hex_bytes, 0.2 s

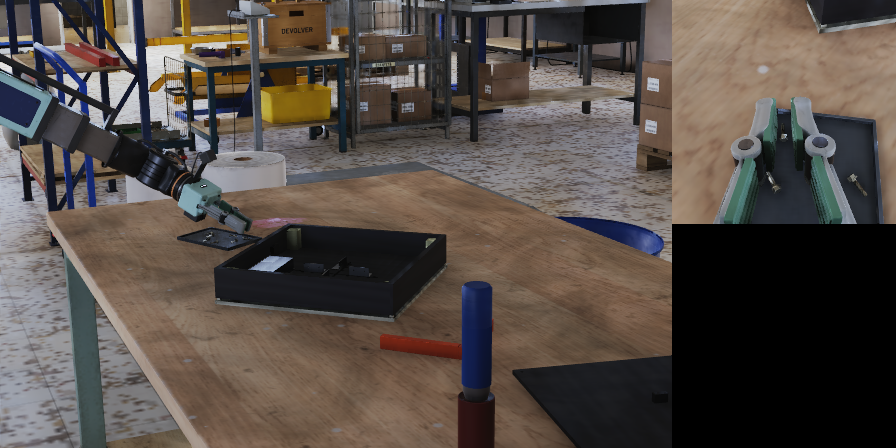R -202 547 2166, 79 41 -46, -50 0 -87, 10. Base. Camera 583, -1 25 97, 100 2 0

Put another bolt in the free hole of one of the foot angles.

7EC7FE80A800800800E4F800800800
